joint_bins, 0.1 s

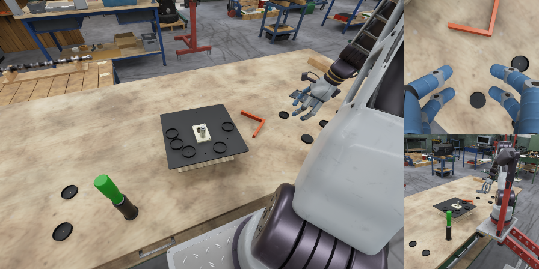R joints 55 35 103 22 49 -28, 652 -402 162, 19 22 -96, 74 -68 0, 52, tips 19 -34 146, 18 34 146, -18 34 146, -18 -34 146. Torso joints 405. Base. Head -21 48. Camera 287 162 614, 63 -24 -74, -36 -93 0

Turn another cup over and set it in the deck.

138 138 122 144 140 108 111 128 128 128 128 129 128 128 129 128 128 127 128 128 128 128 128 128 128
